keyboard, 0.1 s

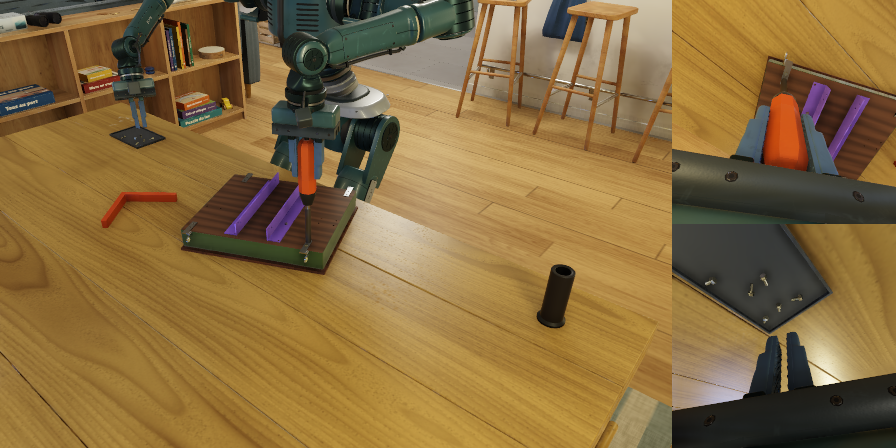R -556 601 1520, 14 91 -38, 93 0 36, 8. L -52 453 922, -1 100 0, -98 -1 22, 30. Base. Camera 661, 0 52 85, 100 0 0

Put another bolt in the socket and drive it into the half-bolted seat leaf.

L> x29
